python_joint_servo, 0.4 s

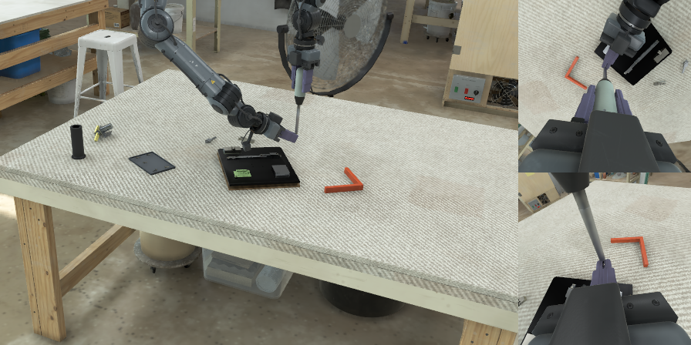R joints 28 24 -68 58 -24 23 19, 459 -17 913, 23 86 -46, 96 -26 0, 2. L joints 81 6 -107 81 -71 -6 75, 461 0 1082, 1 0 -100, -100 0 -1, 35. Torso joints 682. Base. Camera 1672 -1291 1663, -65 61 -45, 66 75 6
right.servo_j([0.485, 0.425, -1.189, 1.017, -0.419, 0.394, 0.331])
right.gripper.move(0.002)
left.servo_j([1.417, 0.110, -1.867, 1.406, -1.243, -0.110, 1.302])
left.gripper.move(0.035)
torso.move(0.682)
base.move(0.000, 0.000, 0.000)

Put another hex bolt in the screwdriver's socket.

right.servo_j([0.452, 0.435, -1.159, 1.055, -0.394, 0.361, 0.343])
right.gripper.move(0.000)
left.servo_j([1.417, 0.109, -1.867, 1.406, -1.245, -0.109, 1.302])
left.gripper.move(0.000)
